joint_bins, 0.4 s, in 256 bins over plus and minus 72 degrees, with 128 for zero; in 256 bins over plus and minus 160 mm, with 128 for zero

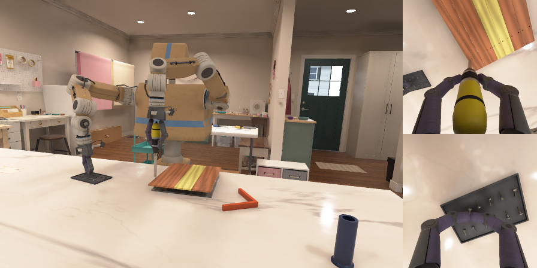R joints 105 23 -125 85 -60 19 99, 429 -236 9, -8 6 -99, 59 81 0, 0, tips 0 -7 129, 0 7 130. L joints 126 -4 -125 67 -67 44 45, 468 102 185, 1 -1 -100, 42 91 -1, 25, tips 0 21 145, 0 -20 146. Torso joints 407. Base. Camera 1327 491 378, -96 -23 -16, -24 97 4

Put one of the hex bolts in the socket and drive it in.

128 128 128 128 128 128 128 0 128 128 128 128 128 128 128 129 129 129 128 127 129 20 128 128 128 128 128 128 128 128 128 128
